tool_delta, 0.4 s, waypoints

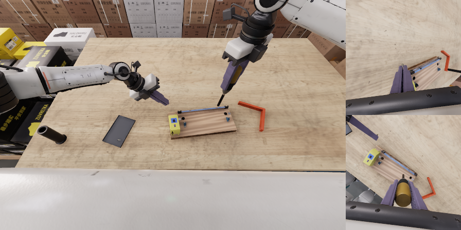R 203 361 353, 0 100 0, 83 0 56, 34. L -35 532 397, 58 81 9, 80 -59 9, 2. Base. Camera 599, 0 86 52, 100 0 0

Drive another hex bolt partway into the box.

R491486500500499517490 L482575551486510562501 B500500500
